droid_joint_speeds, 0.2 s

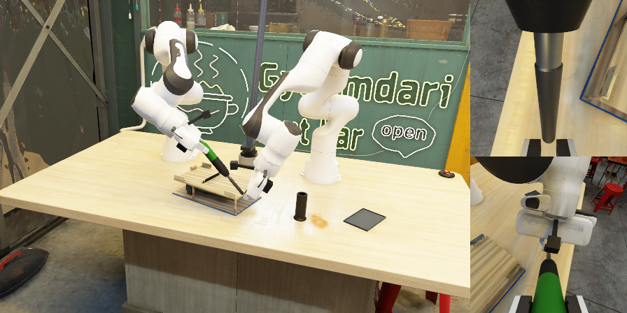R joints 18 25 4 100 61 63 -123, 632 11 282, -18 79 -59, 94 31 12, 30. L joints -12 25 30 127 37 24 -98, 607 156 127, 8 -47 -88, -99 -17 0, 14. Camera 1814 463 717, -90 -27 -34, -29 96 3

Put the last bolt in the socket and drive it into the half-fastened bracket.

[0.00, 0.00, 0.00, 0.00, 0.00, 0.00, 0.00, 1.00, 0.00, 0.00, 0.00, 0.00, 0.00, 0.00, 0.00, 0.80]
